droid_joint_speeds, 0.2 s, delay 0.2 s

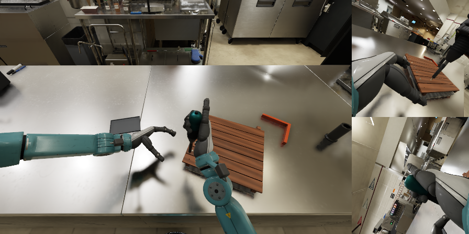R joints -6 0 -27 119 -129 -4 -134, 445 -11 282, 45 79 41, 87 -50 1, 0, tips 66 96 78, 20 29 79, 5 25 64. L joints 74 42 -112 92 39 20 100, 450 31 97, -32 -87 -38, -94 34 0, 96, tips 15 12 123, 21 -105 124, 4 -106 125. Torso joints 296. Base. Head 0 48. Camera 152 0 589, 67 0 -74, 0 -100 0

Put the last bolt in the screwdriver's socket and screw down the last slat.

[0.18, 0.42, -0.18, -0.09, 0.14, -0.17, 0.23, 1.00, 0.000, 0.000, 0.000, 0.000, 0.000, 0.000, 0.000, 0.000, 0.000, -0.56, 0.22, 0.65, 0.30, 0.22, -0.40, -0.50, 0.00, 0.000, 0.000, 0.000, 0.000, 0.000, 0.000, 0.000, 0.000, 0.000, 0.000, 0.000, 0.000, 0.00, 0.00, 0.00]
